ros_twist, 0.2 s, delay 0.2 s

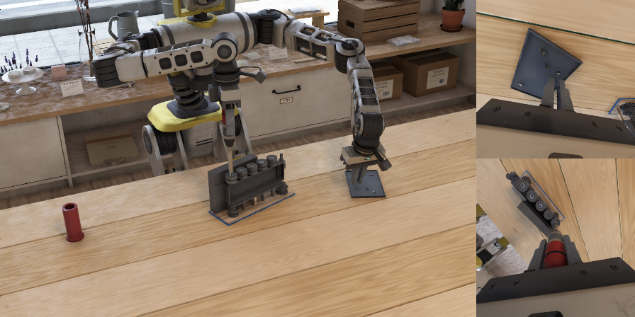R 462 -120 1030, 0 0 -100, 96 -28 0, 31. L 509 250 791, -29 5 -95, -16 -99 0, 7. Base. Camera 1830 -756 1752, -79 38 -47, 45 89 -4

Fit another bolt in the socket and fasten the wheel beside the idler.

right_twist: {linear: {x: 0.000, y: 0.000, z: 0.000}, angular: {x: 0.00, y: 0.00, z: 0.00}}
right_gripper: {position: 0.021}
left_twist: {linear: {x: 0.000, y: 0.000, z: 0.000}, angular: {x: 0.00, y: 0.00, z: 0.00}}
left_gripper: {position: 0.009}
cmd_vel: {linear: {x: 0.000, y: 0.000}, angular: {z: 0.00}}
